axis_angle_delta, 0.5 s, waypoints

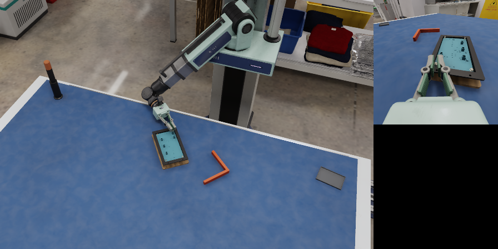R 501 -175 45, 64 76 -13, 77 -64 0, 6. Base. Camera 1595 255 1390, -63 -21 -75, -32 95 1

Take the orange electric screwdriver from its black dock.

position: 0.0 0.0 0.1; rotation: -0.66 0.68 0.33 0.5; gripper: 1.3
base: 0.0 0.0 0.0
